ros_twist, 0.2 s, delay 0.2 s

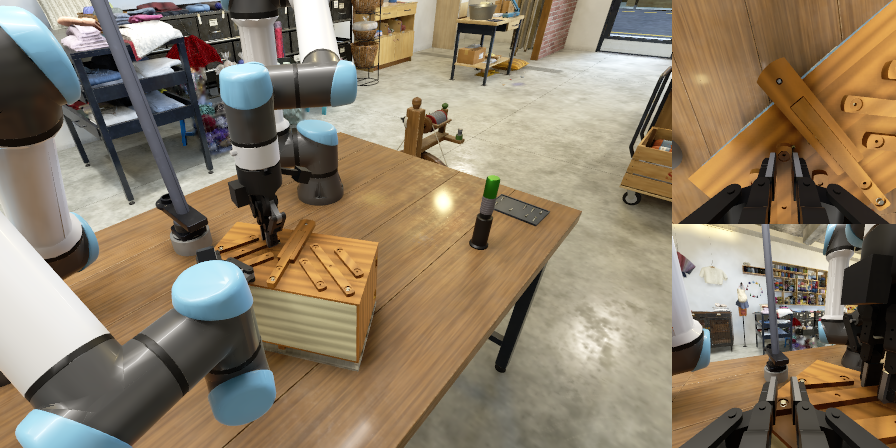R 334 -101 194, -93 38 -3, 38 93 0, 14. L 343 21 196, 0 0 -100, 98 -22 0, 15. Camera 854 -306 619, -58 58 -57, 72 70 -3

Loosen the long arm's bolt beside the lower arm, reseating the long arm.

right_twist: {linear: {x: 0.000, y: 0.000, z: 0.000}, angular: {x: 0.00, y: 0.00, z: 0.00}}
right_gripper: {position: 0.014}
left_twist: {linear: {x: 0.001, y: 0.000, z: 0.003}, angular: {x: 0.03, y: 0.00, z: -0.01}}
left_gripper: {position: 0.000}
